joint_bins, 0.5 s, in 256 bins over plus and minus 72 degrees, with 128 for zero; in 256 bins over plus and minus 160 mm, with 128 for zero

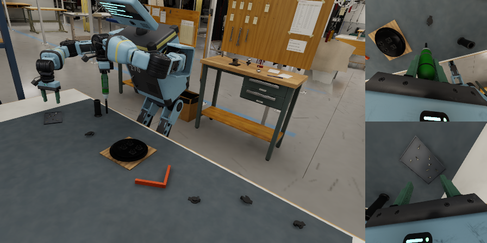R joints 104 45 -88 88 83 -84 12, 555 -284 867, 0 0 -100, 51 -86 0, 70. L joints 122 28 -81 108 100 -100 51, 439 89 1052, 0 0 -100, -51 -86 0, 33. Torso joints 424. Base. Camera 1107 1060 1466, -73 -50 -47, -61 79 10

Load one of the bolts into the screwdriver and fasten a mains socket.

125 118 127 117 126 131 106 29 128 128 128 128 128 128 128 0 128 128 128 128
